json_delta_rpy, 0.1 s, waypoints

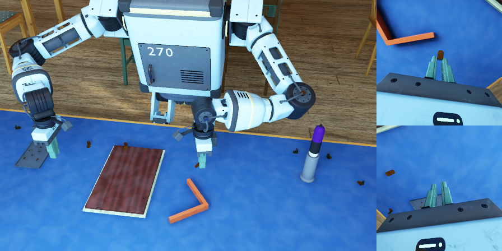R 448 -353 92, 0 1 -100, 100 3 0, 12. L 390 145 68, 0 0 -100, -97 -23 0, 13. Base. Camera 1293 247 878, -80 -13 -59, -16 99 0

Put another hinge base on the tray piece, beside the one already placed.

{"right": {"position": {"x": -7.6, "y": 22.8, "z": 6.3}, "rotation": {"roll": 5.5, "pitch": -1.1, "yaw": 7.3}, "grip": 0.15}, "left": {"position": {"x": -0.5, "y": -2.5, "z": 17.3}, "rotation": {"roll": -0.1, "pitch": -0.1, "yaw": 0.7}, "grip": 0.00}, "base": {"forward": -0.4, "left": 0.1, "turn_left": 0.0}}
